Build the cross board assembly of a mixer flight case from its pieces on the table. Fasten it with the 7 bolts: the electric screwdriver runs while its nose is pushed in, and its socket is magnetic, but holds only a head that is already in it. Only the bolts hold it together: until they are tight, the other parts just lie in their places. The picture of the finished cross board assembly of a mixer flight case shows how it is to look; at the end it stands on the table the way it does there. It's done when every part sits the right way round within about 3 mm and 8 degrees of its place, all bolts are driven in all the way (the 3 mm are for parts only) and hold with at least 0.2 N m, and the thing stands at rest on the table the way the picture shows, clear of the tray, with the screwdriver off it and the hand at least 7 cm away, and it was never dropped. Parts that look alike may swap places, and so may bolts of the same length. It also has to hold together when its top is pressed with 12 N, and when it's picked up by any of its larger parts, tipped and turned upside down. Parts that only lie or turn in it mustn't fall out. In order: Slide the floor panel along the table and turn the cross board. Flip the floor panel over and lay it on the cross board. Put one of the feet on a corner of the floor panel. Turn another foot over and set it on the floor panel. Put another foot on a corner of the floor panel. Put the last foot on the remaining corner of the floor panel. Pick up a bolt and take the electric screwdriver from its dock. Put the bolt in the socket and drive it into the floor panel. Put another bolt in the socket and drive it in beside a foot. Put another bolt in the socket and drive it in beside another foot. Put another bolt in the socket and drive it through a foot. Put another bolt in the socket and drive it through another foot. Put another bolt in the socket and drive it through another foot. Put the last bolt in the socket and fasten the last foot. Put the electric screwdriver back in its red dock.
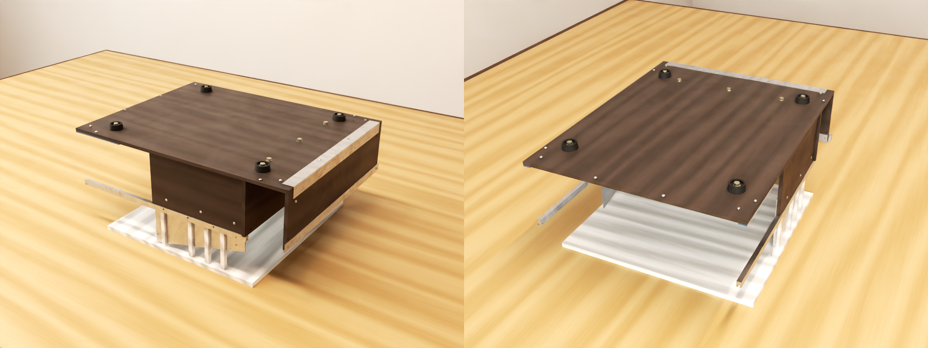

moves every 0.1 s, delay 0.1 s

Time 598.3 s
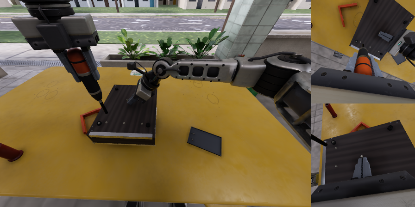C545 R471580333434575504505500600002e574532305 L457537312500600501598500522034e395496277 E500545

R542488494501499516500 L549490514500502500500e543485522
R546492494501500518500 L549492514
R547496494500500518500 L549493512501501500500
R546501494500500518500 L548496511501501500500
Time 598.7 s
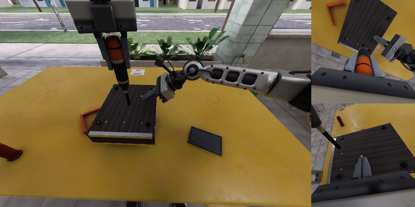C545 R489574331420560504505499600002e596539294 L478532318500600500598500520034e413489287 E500545

R544505495501500518500 L548499512501502499500e546496513
R539506496501500515500 L548502514
R533506497501499512500 L546504514500501500500
R524505498501499509500 L541503511500501500500
